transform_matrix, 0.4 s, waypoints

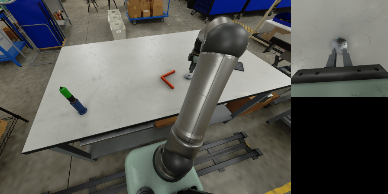R 503 -324 68, 1 -1 -100, -94 35 -1, 17. Base. Camera 4 131 549, 58 -15 -80, -25 -97 0
matrix: -0.352 -0.936 0.010 0.503 -0.936 0.352 -0.006 -0.324 0.002 -0.012 -1.000 0.068; gripper: 0.017
base: 0.000 0.000 0.000

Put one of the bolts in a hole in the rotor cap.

base: 0.000 -0.010 0.000
